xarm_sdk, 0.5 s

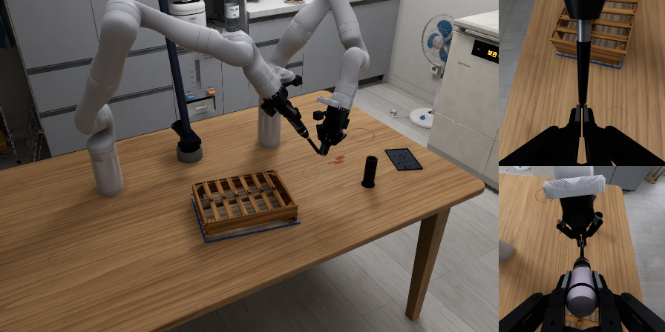R 405 213 291, 6 57 -82, 100 2 9, 31. L 414 337 155, 18 -46 -87, -98 -10 -15, 2. Camera 1466 -515 955, -74 39 -55, 48 88 -1
right.set_servo_cartesian([404.7, 212.6, 290.9, 173.8, -34.4, 94.4])
right.set_gripper_position(310)
left.set_servo_cartesian([414.0, 336.9, 155.5, -170.5, -28.3, -88.7])
left.set_gripper_position(19)

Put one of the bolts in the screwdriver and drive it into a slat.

right.set_servo_cartesian([404.6, 213.6, 289.8, 189.0, -34.1, 67.3])
right.set_gripper_position(213)
left.set_servo_cartesian([413.8, 335.9, 156.8, -170.5, -28.5, -88.8])
left.set_gripper_position(0)
